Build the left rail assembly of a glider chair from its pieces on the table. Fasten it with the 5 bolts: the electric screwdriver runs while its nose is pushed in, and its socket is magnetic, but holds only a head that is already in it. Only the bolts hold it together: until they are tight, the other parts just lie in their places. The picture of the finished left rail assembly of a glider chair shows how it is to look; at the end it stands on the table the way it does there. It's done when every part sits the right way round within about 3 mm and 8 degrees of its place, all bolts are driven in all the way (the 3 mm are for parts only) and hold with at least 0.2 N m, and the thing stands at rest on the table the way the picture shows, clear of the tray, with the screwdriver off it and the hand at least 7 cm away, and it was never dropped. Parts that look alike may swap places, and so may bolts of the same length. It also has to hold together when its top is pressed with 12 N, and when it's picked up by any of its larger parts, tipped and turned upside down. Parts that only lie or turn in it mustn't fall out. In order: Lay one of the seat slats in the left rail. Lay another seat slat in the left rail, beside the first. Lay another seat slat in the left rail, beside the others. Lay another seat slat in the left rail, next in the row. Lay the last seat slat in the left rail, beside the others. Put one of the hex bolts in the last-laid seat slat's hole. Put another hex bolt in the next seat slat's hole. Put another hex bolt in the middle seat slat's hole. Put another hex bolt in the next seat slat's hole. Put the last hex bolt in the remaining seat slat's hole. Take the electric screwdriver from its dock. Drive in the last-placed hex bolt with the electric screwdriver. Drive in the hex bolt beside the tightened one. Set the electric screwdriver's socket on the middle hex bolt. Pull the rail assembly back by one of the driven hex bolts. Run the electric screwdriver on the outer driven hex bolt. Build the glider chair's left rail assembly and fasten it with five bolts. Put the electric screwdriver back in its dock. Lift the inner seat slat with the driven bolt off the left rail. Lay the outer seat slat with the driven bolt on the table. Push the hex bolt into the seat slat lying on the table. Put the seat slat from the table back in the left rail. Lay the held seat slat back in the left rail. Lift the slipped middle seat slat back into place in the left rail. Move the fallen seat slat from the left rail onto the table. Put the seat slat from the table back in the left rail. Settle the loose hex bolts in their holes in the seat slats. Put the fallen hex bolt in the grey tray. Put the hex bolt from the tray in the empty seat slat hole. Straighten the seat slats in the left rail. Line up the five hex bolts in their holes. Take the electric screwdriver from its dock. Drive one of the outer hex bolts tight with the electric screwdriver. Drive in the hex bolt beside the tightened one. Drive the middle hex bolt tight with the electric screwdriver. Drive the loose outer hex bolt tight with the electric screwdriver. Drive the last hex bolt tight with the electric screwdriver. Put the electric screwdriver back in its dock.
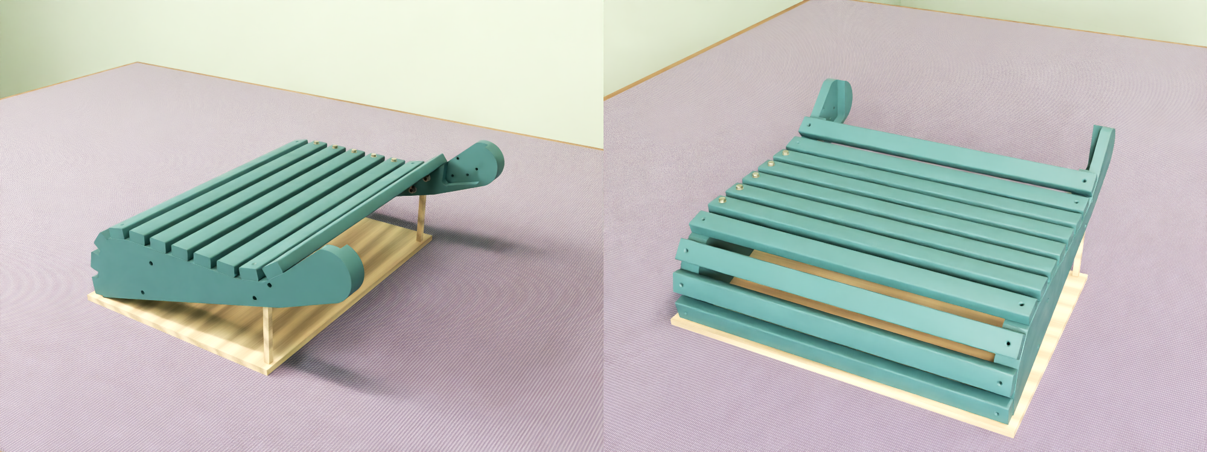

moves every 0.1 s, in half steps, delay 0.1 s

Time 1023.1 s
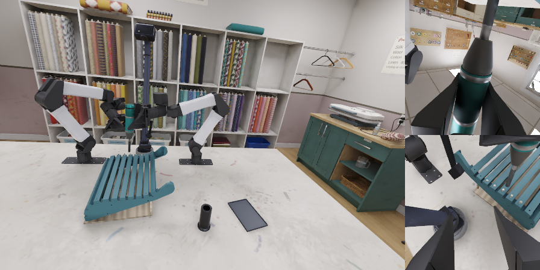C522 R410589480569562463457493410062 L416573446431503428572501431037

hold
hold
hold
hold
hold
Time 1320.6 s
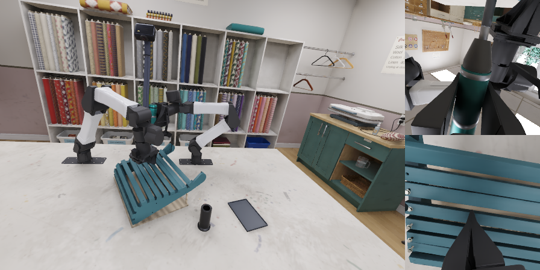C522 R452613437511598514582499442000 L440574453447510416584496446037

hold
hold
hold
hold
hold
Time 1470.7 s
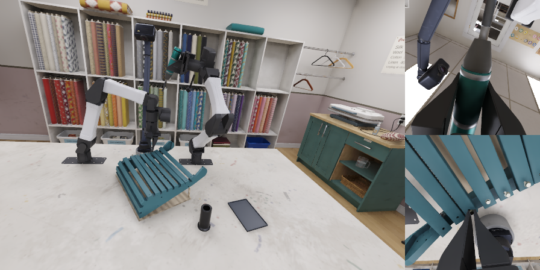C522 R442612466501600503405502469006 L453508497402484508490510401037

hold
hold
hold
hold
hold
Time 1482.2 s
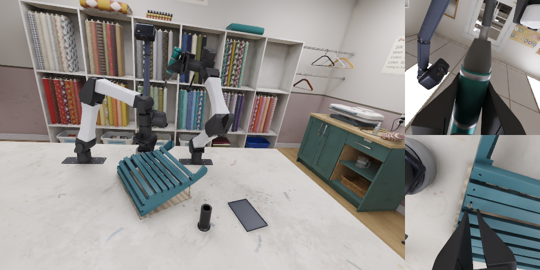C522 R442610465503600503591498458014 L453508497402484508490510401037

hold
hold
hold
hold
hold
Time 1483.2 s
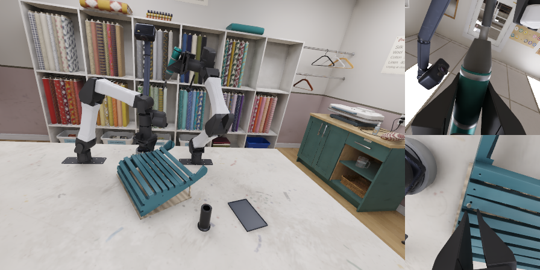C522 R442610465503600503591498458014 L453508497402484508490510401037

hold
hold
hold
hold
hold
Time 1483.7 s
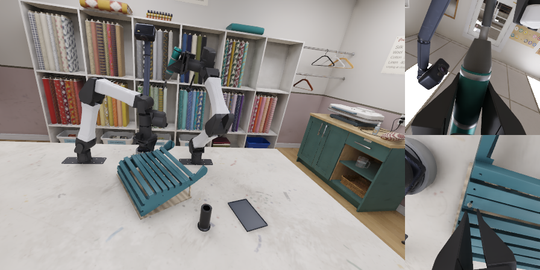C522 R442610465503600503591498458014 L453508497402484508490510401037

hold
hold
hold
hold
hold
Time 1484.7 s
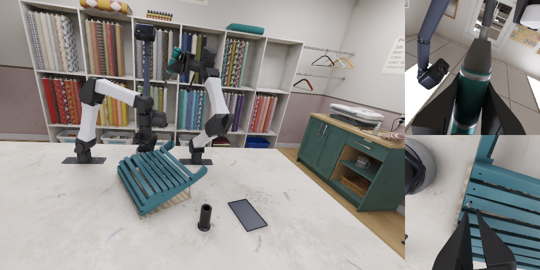C522 R442610465503600503591498458014 L453508497402484508490510401037

hold
hold
hold
hold
hold
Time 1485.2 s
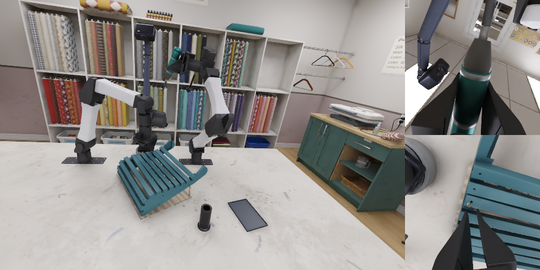C522 R442610465503600503591498458014 L453508497402484508490510401037

hold
hold
hold
hold
hold
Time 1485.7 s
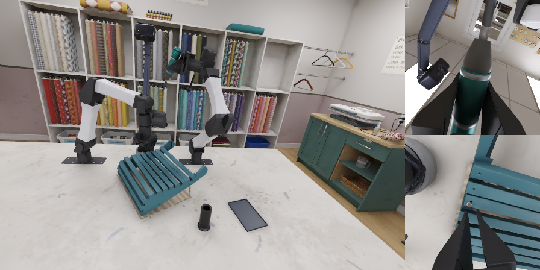C522 R442610465503600503591498458014 L453508497402484508490510401037

hold
hold
hold
hold
hold
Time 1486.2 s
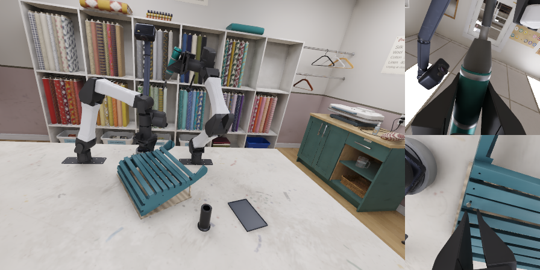C522 R442610465503600503591498458014 L453508497402484508490510401037

hold
hold
hold
hold
hold
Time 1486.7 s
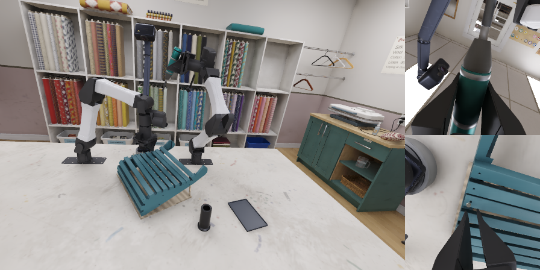C522 R442610465503600503591498458014 L453508497402484508490510401037

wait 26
R503488509
R506486514501500496500
R507490519
R510496524500498500500
R506506521
R503518518501500502500
R501522511
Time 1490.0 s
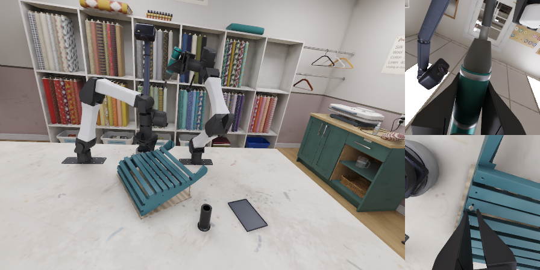C522 R442610467503600503591498459014 L453508497402484508490510401037

hold
hold
R501518504501502504486
R503512505499500502500
R503510505501494502500
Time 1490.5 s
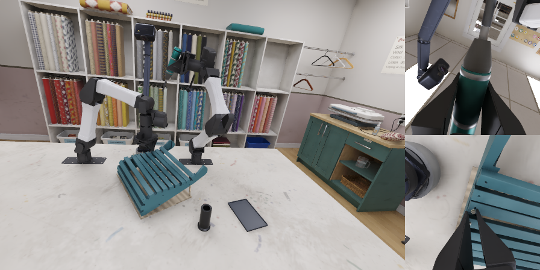C522 R442611467503600502591498458006 L453508497402484508490510401037

R504506501499478502500
R503502497499454502500
R504500499500418500500
R503500505498384499500
R504500507499358498500
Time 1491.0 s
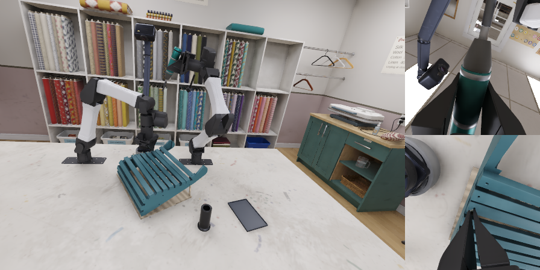C522 R442611467502600502595499468005 L453508497402484508490510401037

R503502509499342496500
R502502509499330496500
R502502509500322494500
R502502507500320494500
R502502507500318494500
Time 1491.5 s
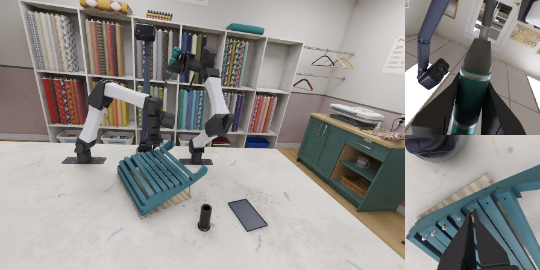C522 R442611468501600502593498536005 L453508497402484508490510401037

R503502505499320496500
R503502503499320496500
R501496502498322493500
R502488501495320490500
R504484501495320490500
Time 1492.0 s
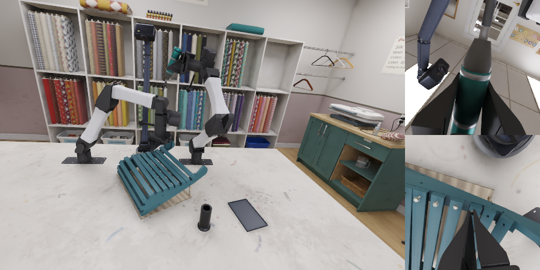C522 R442611468501600501532498595005 L453508497402484508490510401037

R504484501495320490500
R504484501495320490500
R504484501497322491500
R506486502496322493500
R506486502494320492500
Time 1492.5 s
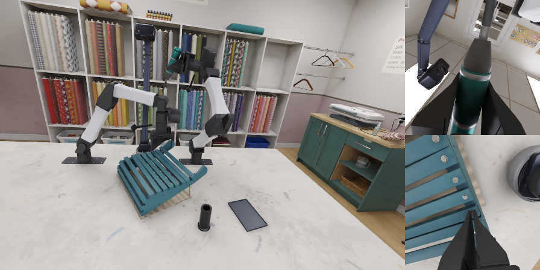C522 R442611468503600500447501585004 L453508497402484508490510401037

R508486502493320494500
R508484502493320494500
R508484502493336494500
R506484500495358494500
R506484500497390495500
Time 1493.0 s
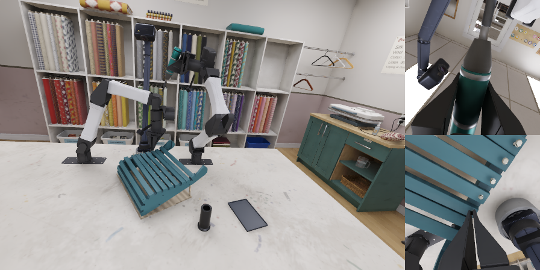C522 R442611468504600500401504513004 L453508497402484508490510401037

R506484502497422495500
hold
hold
hold
hold
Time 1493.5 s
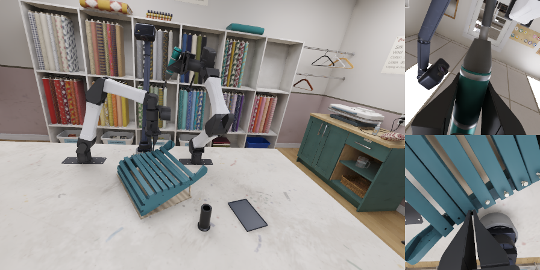C522 R442611468503600500404503471004 L453508497402484508490510401037

hold
hold
hold
hold
hold
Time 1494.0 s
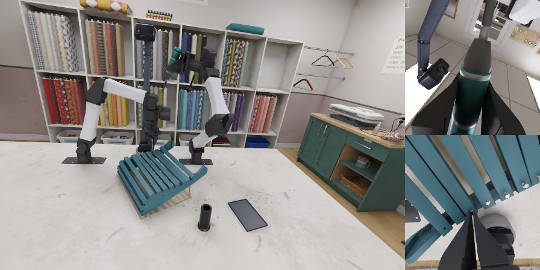C522 R442611468503600500405503468004 L453508497402484508490510401037

hold
hold
hold
hold
R504486499
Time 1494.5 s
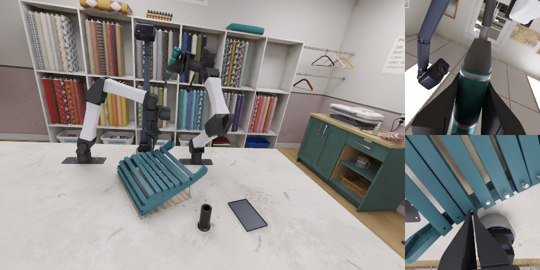C522 R442611468503600500405503468004 L453508497402484508490510401037

R505486497498498493500
R503488497498500493500
R503490497497500495500
R501492498499500496500
hold
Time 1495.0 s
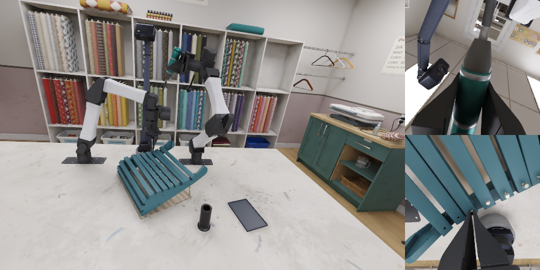C522 R442611468503600500405503468004 L453508497402484508490510401037

R501494498499500496515
R501494498499500496510
R501494498501502498500
R502494499506508500500
R502496499508528502500
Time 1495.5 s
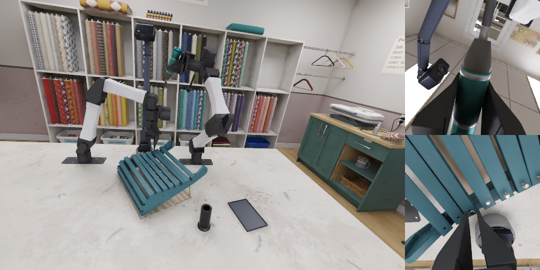C522 R442611468503600500405503468014 L453508497402484508490510401037

R504496499509562505500
R504496499509598505500
R504500499508632507500
R498508499508656509500
R490510499507672510500
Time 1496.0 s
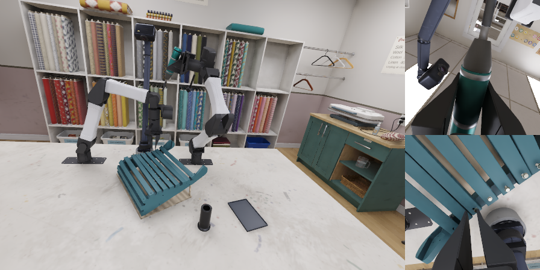C522 R444609467504600502400504492014 L453508497402484508490510401037

R487508500507682512500
R485506502507686512500
R486504504507688512500
R486504504507688512500
R488500507507688510500
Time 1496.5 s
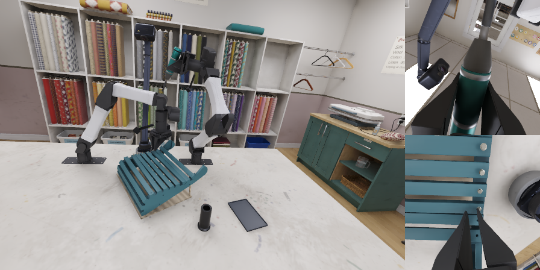C522 R444610466503600503428500570014 L453508497402484508490510401037

R490492507509688505500
R491488510510688503500
R495486511510688503500
R497486512510688503500
R499486512510688503500
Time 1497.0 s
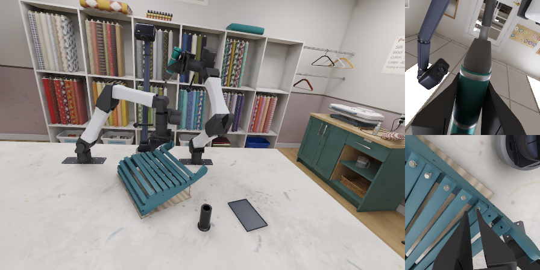C522 R443610465503600503513497599014 L453508497402484508490510401037

R500484513508688500500
R505486512508688500500
R510486509508688500500
R513488506508688500500
R517488505507680498500
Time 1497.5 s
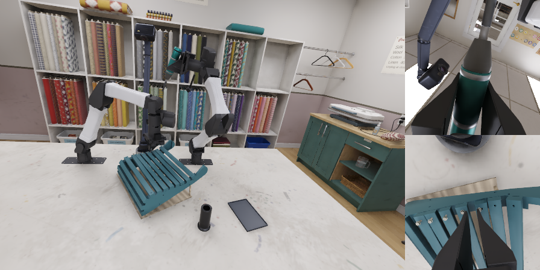C522 R440610466502600503587497549014 L453508497402484508490510401037

R519490508507660498500
R519490508505632497500
hold
R518492503504562495500
hold
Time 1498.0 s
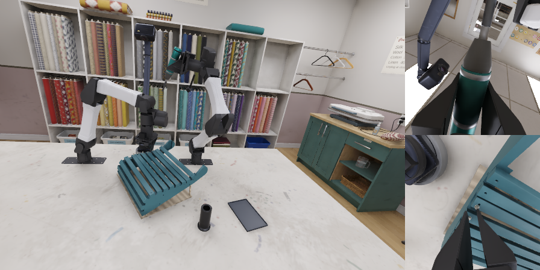C522 R441609467502600503596499473014 L453508497402484508490510401037

R509492505
hold
hold
hold
hold
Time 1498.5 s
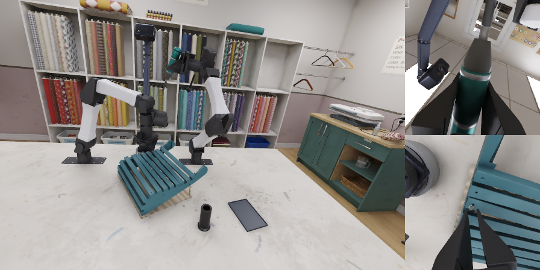C522 R442610467502600503591499459014 L453508497402484508490510401037

hold
hold
hold
hold
hold
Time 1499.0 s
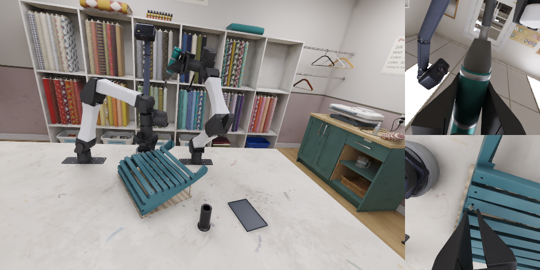C522 R442609467502600503591499459014 L453508497402484508490510401037

hold
R501490511
R502492513499500496500
R502496515
R502498515
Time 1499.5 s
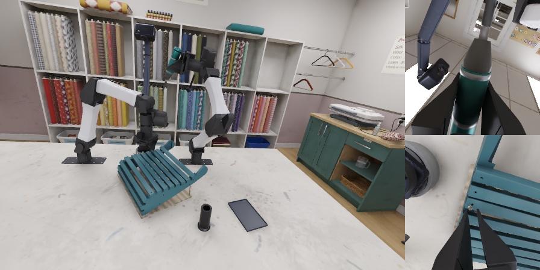C522 R442609467502600503591499458014 L453508497402484508490510401037

R503500511499502496500
R502502507
hold
R503498505499502496486
hold
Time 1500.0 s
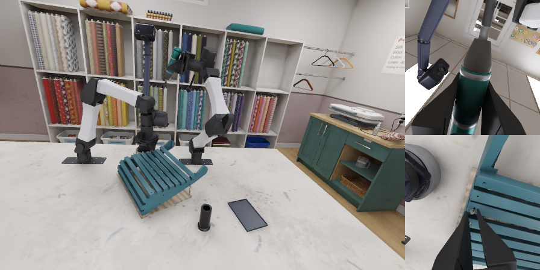C522 R442610468502600503591499459014 L453508497402484508490510401037

R501494504
hold
R503496503499496496500
R505500497499478498500
R506504495498454499500
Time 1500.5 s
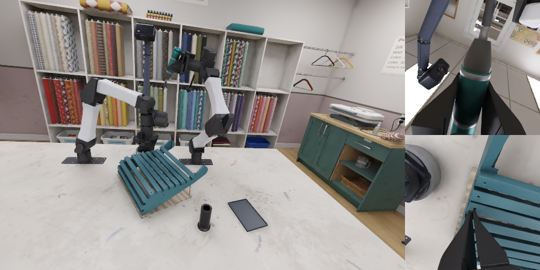C522 R442610468502600503591499458004 L453508497402484508490510401037

R506504495498416499500
R507504498499380498500
R506504502499352498500
R505504506499336496500
R505504504498326493500
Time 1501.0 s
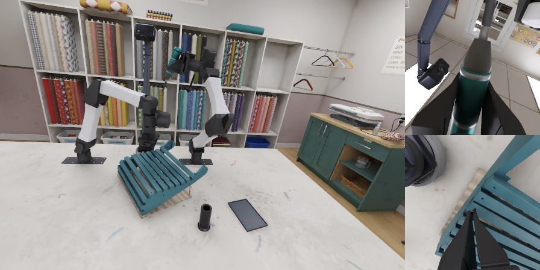C522 R442611468500600503599500490004 L453508497402484508490510401037

R505504504498322493500
R506504502498320491500
R506504502500320494500
R504504499500318494500
R504502499498316493500
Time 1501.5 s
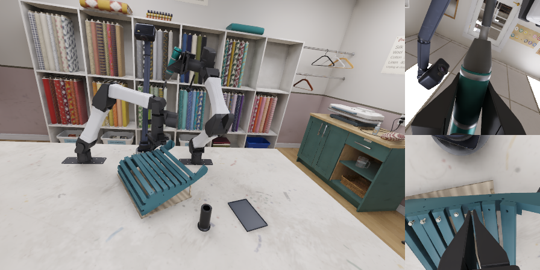C522 R442610469501600502573498568005 L453508497402484508490510401037

R504494499497316491500
R502488499495316488500
R504488499493318490500
R506488500495318490500
R506488500495316490500
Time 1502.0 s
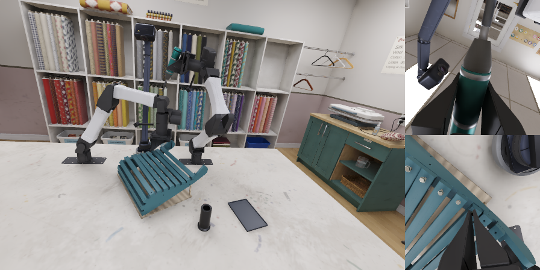C522 R442610469502600501493499600004 L453508497402484508490510401037

R506486500494316492500
R508486500494318492500
R508486502496318493500
R508484502493318494500
R508484502493324494500
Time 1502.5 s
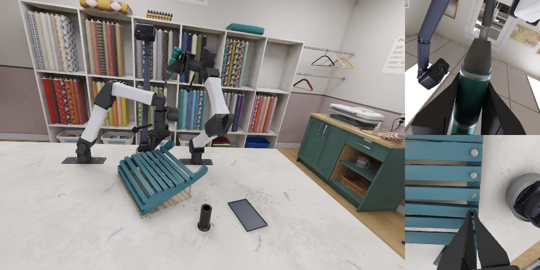C522 R442610468503600500417503556005 L453508497402484508490510401037

R508484500493342494500
R506484500493368494500
R506484502495402494500
hold
hold
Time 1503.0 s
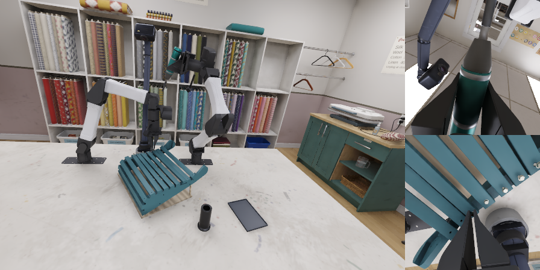C522 R443610468505600501402505483006 L453508497402484508490510401037

hold
hold
R500500500500502500500 L500500500500500500500
hold
hold
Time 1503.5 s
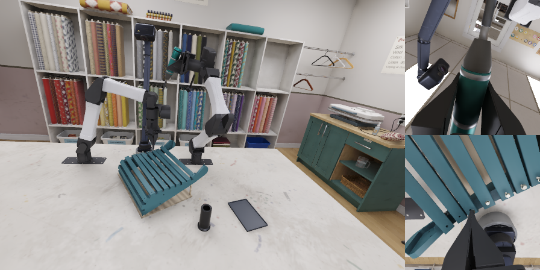C522 R443609468505600501405505468000 L453508497402484508490511401037

hold
hold
hold
hold
hold
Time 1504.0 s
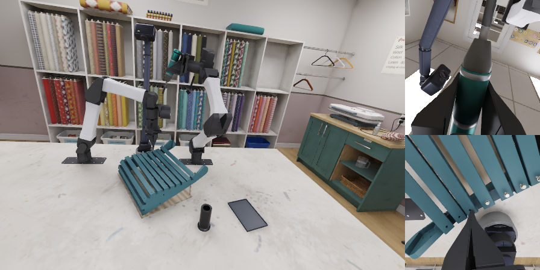C522 R443609468505600501405505469000 L452511498401487509490505401037

hold
hold
hold
hold
hold
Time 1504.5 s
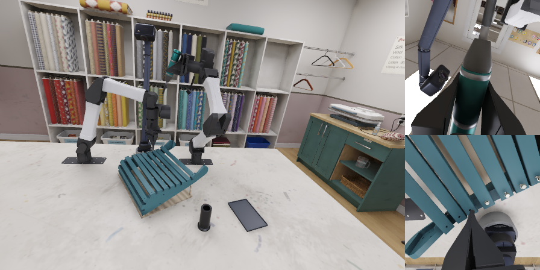C522 R443609468505600501405505470000 L452511497401487508491505401037

hold
hold
hold
hold
hold
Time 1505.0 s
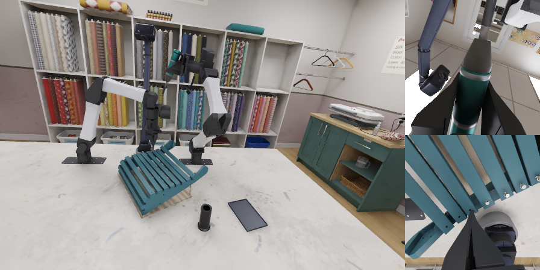C522 R443609468505600501405505470000 L452511497401487508491505401037

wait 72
R500498500
R501492496498502499500
R504486495497500497500
R504486493
hold
hold
R504486495
hold
hold
hold
hold
hold
hold
hold
hold
R503486497497502497514
R503494505501504502500
R502504515505510506500
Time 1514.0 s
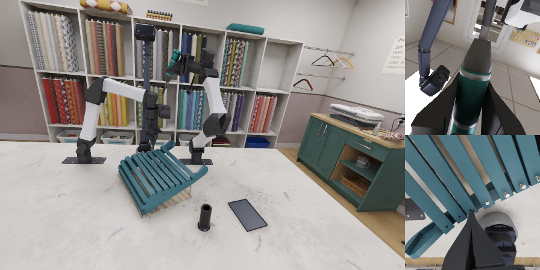C522 R443609468505600501405505470000 L452511497401488508491505401037

R501506519508534509500
R501510519509562511500
R499514512511596514500
R496512505509626511500
R494508500507648510500
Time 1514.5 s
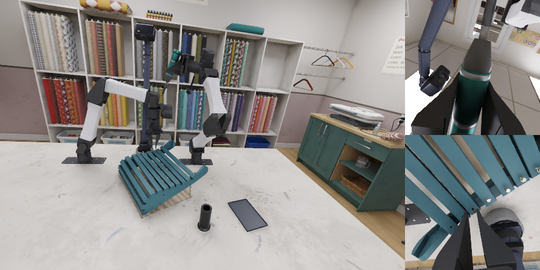C522 R444609469504600502401504484014 L452511497401488508491505401037

R490506499505662510500
R488506499505668510500
R488506499505672512500
R487506500505674512500
R489504503507674512500
